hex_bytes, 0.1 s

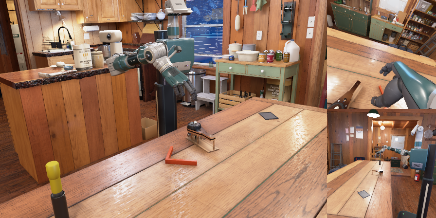R 85 291 1070, 29 94 18, 55 -1 -84, 70, tips 15 5 125, 24 89 126, 6 89 125, -10 41 66, -21 39 59. Base. Camera 558, -1 30 95, 100 4 0

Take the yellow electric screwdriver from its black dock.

80080080080080080045980080080080080080080080080080080080080080080084F71D801
